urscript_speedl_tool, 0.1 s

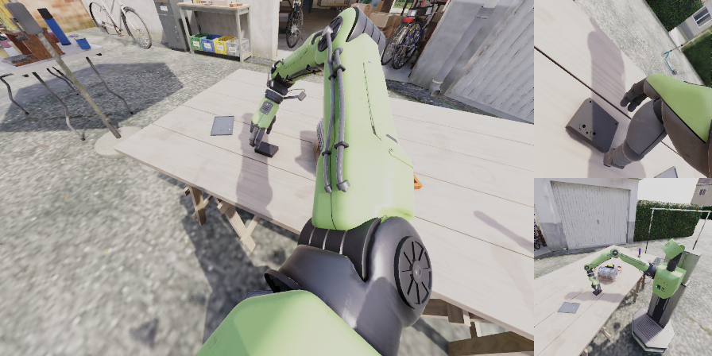R -18 419 550, -17 98 14, -52 3 -85, 76, tips 15 1 124, 23 93 125, 6 92 125, -10 40 66. Base. Head -48 50. Camera 477, 0 77 64, 100 0 0

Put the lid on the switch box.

speedl(in_tool([0.049, 0.005, -0.007, -0.21, 0.01, -0.04]), a=5)
rq_move(53)
set_thumb([0.000, 0.000, 0.000])
set_index([0.000, 0.000, 0.000])
set_middle([0.000, 0.000, 0.000])
set_ring([0.000, 0.000, 0.000])
set_base([0.000, 0.000, 0.00])
set_head([0.00, 0.00])
